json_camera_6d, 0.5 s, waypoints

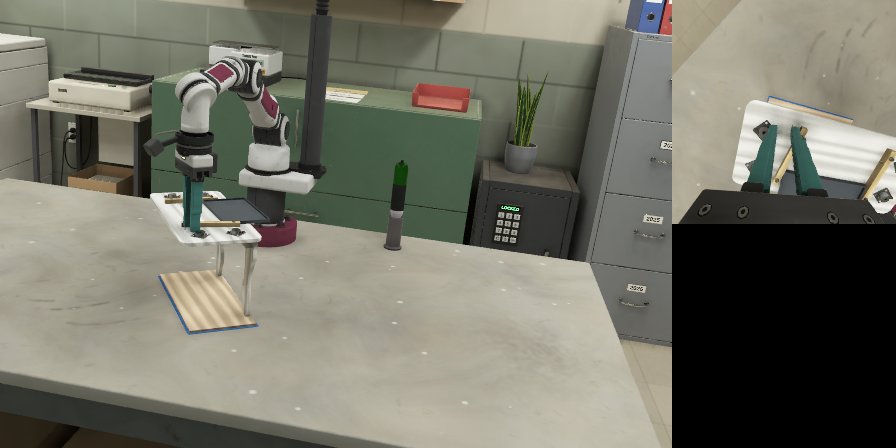R -270 -2 1379, -9 94 33, -57 -32 76, 19. Camera 669, 9 -94 -32
{"arm": {"position": [-0.270, -0.002, 1.379], "rotation": [-0.819, 0.112, -0.563, -0.566, -0.320, 0.760], "gripper": 0.019}}

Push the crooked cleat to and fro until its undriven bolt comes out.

{"arm": {"position": [-0.270, -0.002, 1.379], "rotation": [-0.812, 0.114, -0.572, -0.576, -0.318, 0.753], "gripper": 0.028}}
